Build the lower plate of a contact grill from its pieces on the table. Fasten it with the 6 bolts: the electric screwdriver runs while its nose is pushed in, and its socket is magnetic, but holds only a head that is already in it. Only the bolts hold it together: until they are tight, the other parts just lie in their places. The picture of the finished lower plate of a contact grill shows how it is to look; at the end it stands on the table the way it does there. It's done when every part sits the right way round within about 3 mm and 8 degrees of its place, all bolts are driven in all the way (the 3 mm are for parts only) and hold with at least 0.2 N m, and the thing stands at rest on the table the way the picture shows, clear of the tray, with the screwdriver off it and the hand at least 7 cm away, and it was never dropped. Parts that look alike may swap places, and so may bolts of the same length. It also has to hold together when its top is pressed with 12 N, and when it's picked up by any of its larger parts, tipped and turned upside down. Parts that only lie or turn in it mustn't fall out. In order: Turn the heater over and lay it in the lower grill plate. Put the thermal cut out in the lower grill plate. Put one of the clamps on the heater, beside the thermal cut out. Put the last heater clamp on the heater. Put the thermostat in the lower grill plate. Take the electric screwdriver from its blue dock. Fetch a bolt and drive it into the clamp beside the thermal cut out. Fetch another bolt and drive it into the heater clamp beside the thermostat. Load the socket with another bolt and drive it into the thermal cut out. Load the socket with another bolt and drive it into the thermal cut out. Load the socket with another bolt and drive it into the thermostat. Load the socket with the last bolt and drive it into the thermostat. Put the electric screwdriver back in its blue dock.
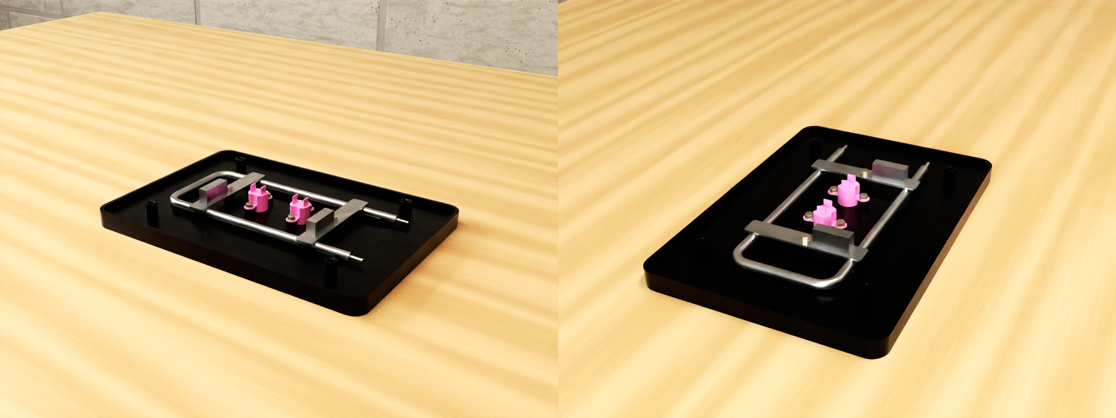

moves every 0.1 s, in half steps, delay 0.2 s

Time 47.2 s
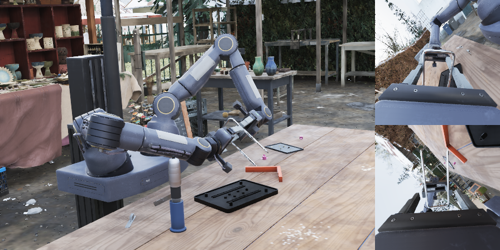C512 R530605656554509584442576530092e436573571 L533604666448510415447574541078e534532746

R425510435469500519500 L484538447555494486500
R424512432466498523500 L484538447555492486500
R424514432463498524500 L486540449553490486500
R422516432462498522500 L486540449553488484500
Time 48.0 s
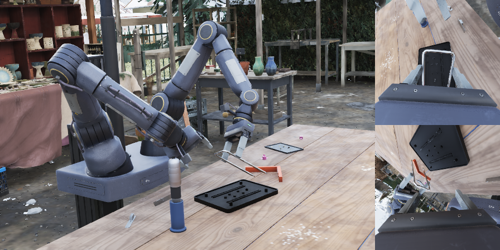C512 R498612628543562565420560496092e412528590 L527621644466577445450535580078e520518724

R424510432464500522500 L486534449551482477500
R432508440469500519500 L487532454546482478500
R442506449473498516500 L490534458542484479500
R458504461478498513500 L492536465535486482500
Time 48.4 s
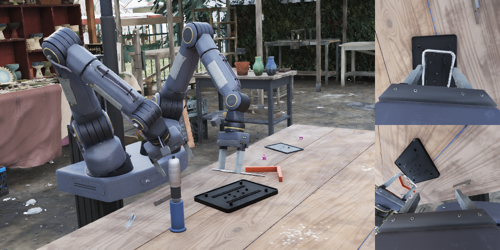C512 R480614612530584545411541482092e404515606 L524630632487597479443510582078e500518692

R471504475486500509500 L492538473527490484500
R484502488493500504500 L496536485515494489500
L498532493507496496500
L498526500
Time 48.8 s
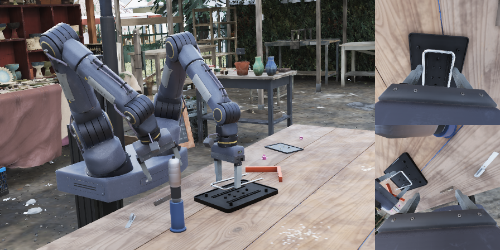C512 R473615606524590536408533477092e403513610 L523637626499600498438501578078e490525677

L498516501500500500500
L497510503
hold
L499500504
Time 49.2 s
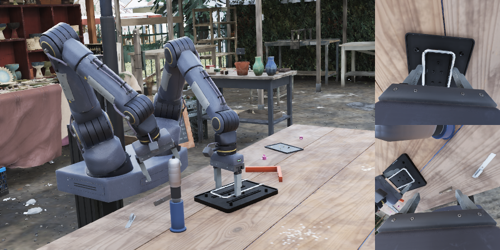C512 R473615605523591535408532477092e403513610 L522642626500600500437500578078e489530672

hold
hold
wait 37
L500500502503500495500
L501504502506500491500
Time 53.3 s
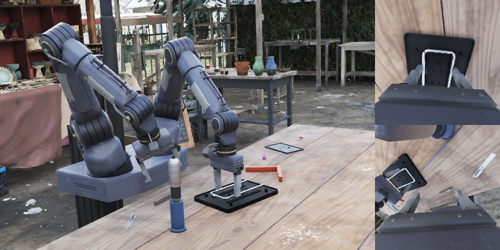C512 R473615605523591535408532477092e403513610 L522643626500600500437500578078e489530672

L500506502506498491500
L500508502506498493500
L499506504
L501504504
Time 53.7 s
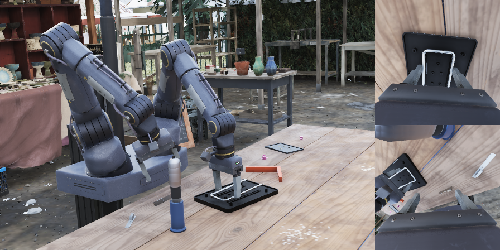C512 R473615605523591535408532477092e403513610 L522644626506600505436500577078e485532669

L501502502
L500502502
hold
hold
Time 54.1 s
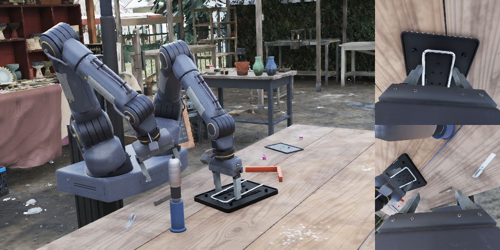C512 R473615606523591535408532477092e403513610 L523645626506600505436500577078e485532669

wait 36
L500498502498500501500
L500500502492500506500
L500500502489500510500
hold
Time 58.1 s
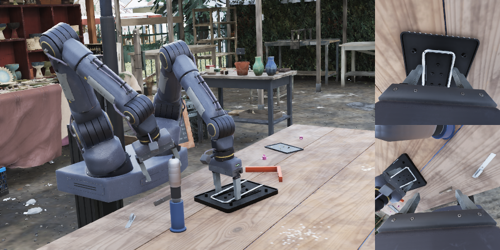C512 R473615605523591535408532477092e403513610 L522645626506600505436500577078e485532669

L500498502498500501514
L498498501500500500508
hold
hold
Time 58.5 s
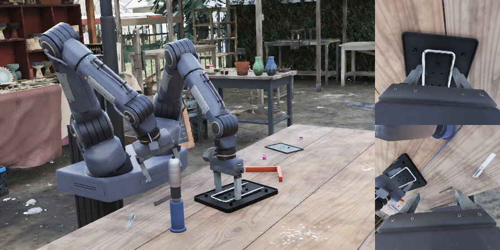C512 R473615605523591535408532477092e403513610 L522645626501600500436501577078e489531671

hold
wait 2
L499496504
L499492504
L501490502
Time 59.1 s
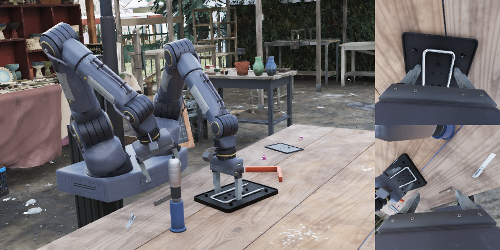C512 R473615605523591535408532477092e403513610 L522645626501600500436501577086e489531671

hold
L500496502
hold
L500498502
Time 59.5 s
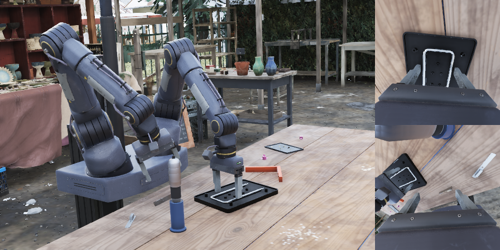C512 R473615605523591535408532477092e403513610 L522644626501600500436501577086e489530672

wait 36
L500494502
L500490502
L501482504
L502474509500502500500
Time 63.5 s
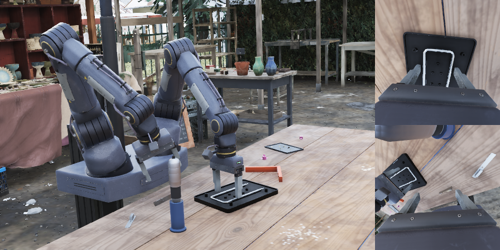C512 R473615605523591535408532477092e403513610 L522643626501600500436501577086e488530672

L506468518
L511468531500504502460
L519474550500506502460
L527480566500508500460
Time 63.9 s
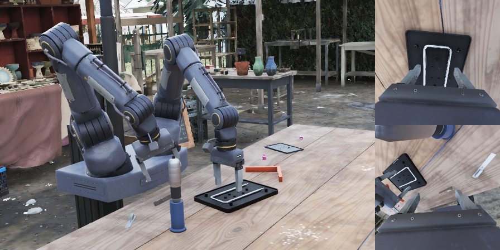C512 R473615605523591535408532477092e403513610 L524637629501600500438500578086e489526676

L532486580500510500500
L536490591500512500460
L540492598500512500460
L539494596500512500472
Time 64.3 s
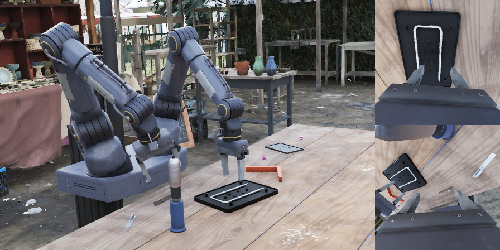C512 R473615605523591535408533477092e403513610 L531634645501600500444500583053e494519687

L537494595500512500500
L536494597502512500500
L537496595502512500500
L537496593500512500500
